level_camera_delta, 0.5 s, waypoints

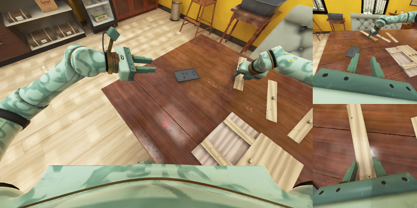R 492 447 446, 21 88 44, 88 3 -47, 44. L -22 269 326, 88 34 33, 31 12 -94, 34. Base. Head 0 60. Camera 499, 0 87 50, 100 0 0

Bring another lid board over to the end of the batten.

R397445469499480558490 L500500500 B500500500
